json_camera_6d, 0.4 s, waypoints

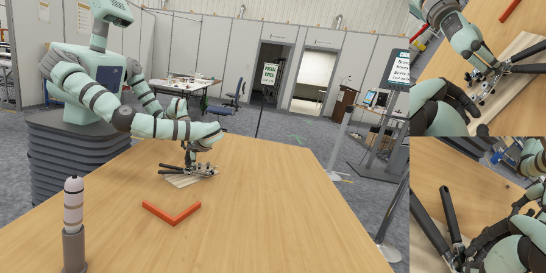R -58 121 939, -14 94 30, -46 -33 83, 4, tips 13 32 104, 20 48 105, 5 48 105. L -80 64 1036, -14 94 31, -74 -31 60, 4, tips 14 -27 90, 15 -52 92, 5 -36 62. Base. Camera 449, 14 -94 -30
{"right": {"position": [-0.058, 0.121, 0.939], "rotation": [-0.879, 0.020, -0.477, -0.456, -0.331, 0.826], "gripper": 0.004, "thumb": [0.013, 0.032, 0.104], "index": [0.020, 0.048, 0.105], "middle": [0.005, 0.048, 0.105]}, "left": {"position": [-0.080, 0.064, 1.036], "rotation": [-0.661, 0.142, -0.737, -0.737, -0.307, 0.602], "gripper": 0.004, "thumb": [0.014, -0.027, 0.090], "index": [0.015, -0.052, 0.092], "middle": [0.005, -0.036, 0.062]}, "base": [0.000, 0.000, 0.000]}

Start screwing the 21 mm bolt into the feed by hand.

{"right": {"position": [-0.061, 0.122, 0.940], "rotation": [-0.988, -0.151, 0.002, 0.047, -0.296, 0.954], "gripper": 0.000, "thumb": [0.013, 0.034, 0.103], "index": [0.020, 0.046, 0.104], "middle": [0.005, 0.045, 0.104]}, "left": {"position": [-0.080, 0.065, 1.036], "rotation": [-0.669, 0.142, -0.730, -0.731, -0.306, 0.610], "gripper": 0.004, "thumb": [0.015, -0.027, 0.090], "index": [0.015, -0.052, 0.092], "middle": [0.005, -0.036, 0.063]}, "base": [0.000, 0.001, 0.000]}
